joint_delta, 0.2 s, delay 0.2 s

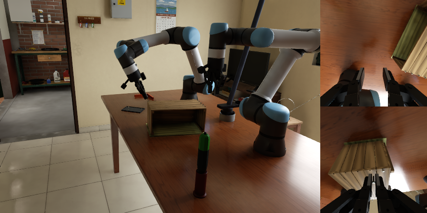R joints 19 31 69 77 76 -145, 568 -41 208, -44 11 -89, -31 -95 4, 6. L joints 1 -31 119 88 90 9, 329 280 300, -1 0 -100, 14 -99 0, 39. Camera 963 1176 561, -36 -88 -31, -93 37 2

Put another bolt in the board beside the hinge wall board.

R510515497500501441501 L499500500500499499500
